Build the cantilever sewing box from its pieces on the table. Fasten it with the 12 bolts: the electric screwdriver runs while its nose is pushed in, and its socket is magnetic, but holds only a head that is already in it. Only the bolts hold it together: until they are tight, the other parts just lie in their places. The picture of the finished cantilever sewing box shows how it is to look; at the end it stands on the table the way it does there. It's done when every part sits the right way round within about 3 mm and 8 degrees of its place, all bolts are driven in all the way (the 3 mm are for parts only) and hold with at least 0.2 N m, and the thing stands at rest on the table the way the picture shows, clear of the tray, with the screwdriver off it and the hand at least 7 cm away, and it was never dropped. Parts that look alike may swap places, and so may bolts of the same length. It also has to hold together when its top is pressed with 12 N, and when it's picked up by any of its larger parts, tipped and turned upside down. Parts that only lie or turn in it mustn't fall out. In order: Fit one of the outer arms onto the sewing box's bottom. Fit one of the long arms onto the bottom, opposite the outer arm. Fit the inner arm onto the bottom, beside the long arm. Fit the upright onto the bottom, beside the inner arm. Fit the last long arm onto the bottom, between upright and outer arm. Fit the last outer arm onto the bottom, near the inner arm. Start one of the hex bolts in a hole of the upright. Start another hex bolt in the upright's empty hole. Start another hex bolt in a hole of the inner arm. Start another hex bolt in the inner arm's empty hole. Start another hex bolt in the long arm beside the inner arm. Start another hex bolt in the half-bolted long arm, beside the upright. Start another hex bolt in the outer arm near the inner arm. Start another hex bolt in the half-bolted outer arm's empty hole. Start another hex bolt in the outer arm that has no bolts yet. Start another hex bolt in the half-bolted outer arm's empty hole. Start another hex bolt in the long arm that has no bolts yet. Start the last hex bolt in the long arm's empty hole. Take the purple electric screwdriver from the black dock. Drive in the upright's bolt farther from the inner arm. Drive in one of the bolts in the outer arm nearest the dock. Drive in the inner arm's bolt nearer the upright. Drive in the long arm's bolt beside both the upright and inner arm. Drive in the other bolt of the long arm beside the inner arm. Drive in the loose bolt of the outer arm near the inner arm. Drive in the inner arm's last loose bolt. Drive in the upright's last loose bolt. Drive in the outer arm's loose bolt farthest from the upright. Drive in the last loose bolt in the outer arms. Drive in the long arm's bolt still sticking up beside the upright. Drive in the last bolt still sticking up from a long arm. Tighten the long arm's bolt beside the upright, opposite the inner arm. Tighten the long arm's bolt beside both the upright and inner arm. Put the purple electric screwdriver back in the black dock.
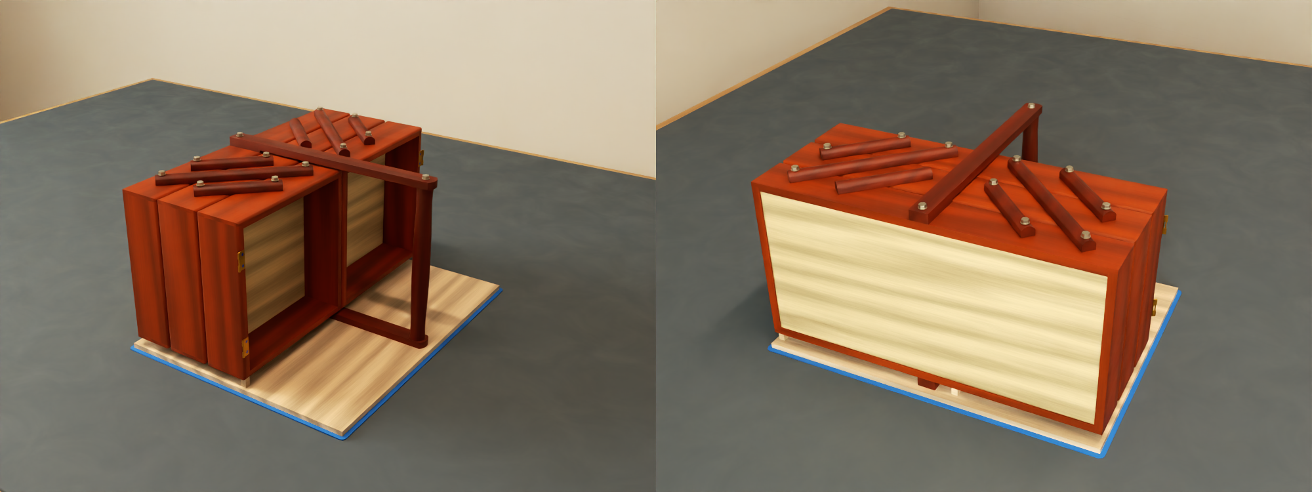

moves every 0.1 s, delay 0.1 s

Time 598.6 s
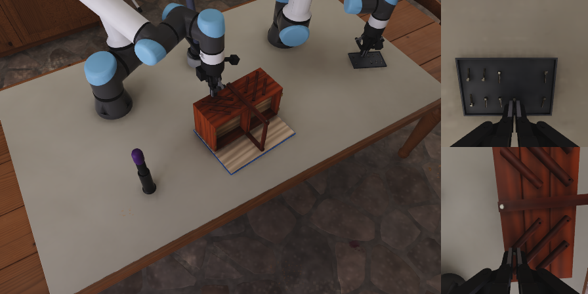C557 R493731460501600500536500407005 L661775559499600501400499492003

R500502500500548501500
R500502500500547501500
R500502500501547500500
R500502500501547500500
R500502500500548500500
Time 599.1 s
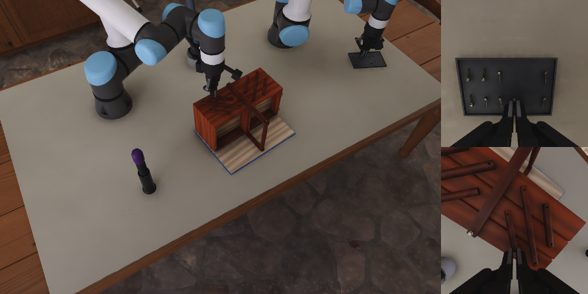C557 R493731460500600500451500413005 L661775559499600501400499492003

R500502500500548500500
R500502500501547500500
R500502500501547500500
R500501500500548500500
R500501500500547500500
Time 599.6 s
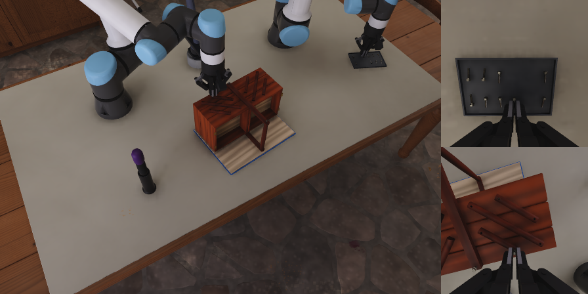C557 R493731460500600500400500491005 L661775559499600501400499492003

R500501500501548500500
R500501500501547500500
R500501500501548500500
R500501500500547500500
R500501500500547501500
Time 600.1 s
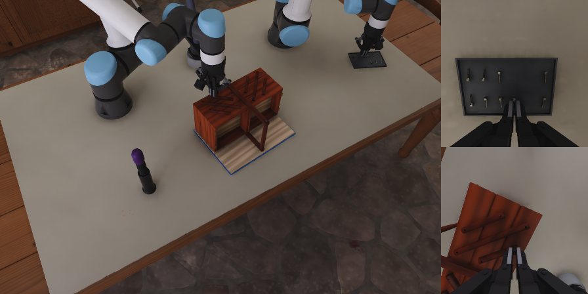C557 R493731460500600500423500564005 L661775559499600501400499492003

R500501500501548500500
R500501500501547500500
R500501500500547500500
R500501500500548500500
R500501499500545500500
